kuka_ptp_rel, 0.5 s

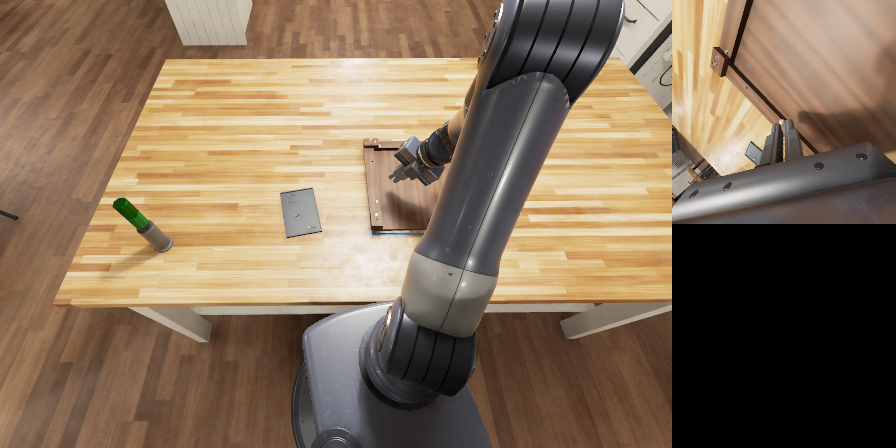R joints 31 43 98 45 42 -22, 491 -131 840, 34 36 -87, -60 -63 -49, 6. Torso joints 471. Base. Camera 7 138 1481, 50 -11 -86, -22 -98 0

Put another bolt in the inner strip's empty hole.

PTP_REL {A1 5.98, A2 2.68, A3 -6.78, A4 -5.21, A5 -10.32, A6 -21.49}
GRIP(0.4)
